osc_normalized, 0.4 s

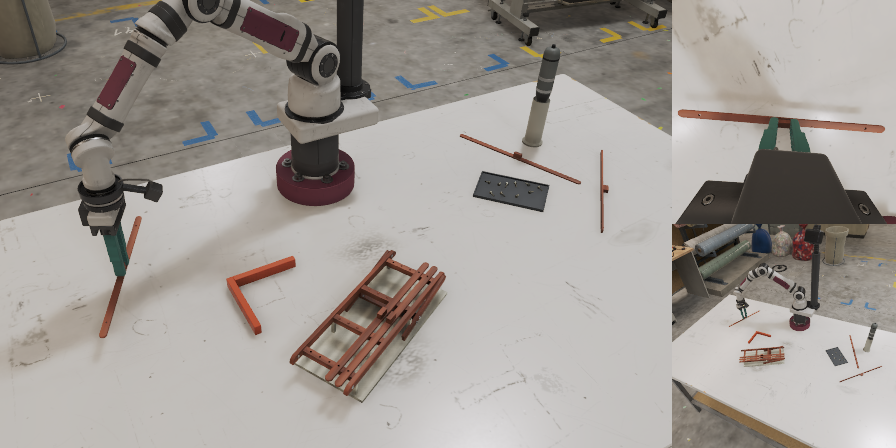R 138 -442 54, 0 -1 -100, -91 41 0, 17. Camera 1057 -483 827, -69 35 -63, 45 89 0

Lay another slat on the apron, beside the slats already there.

[-0.001, -0.003, 0.021, 0.000, 0.000, 0.000, 0.73]
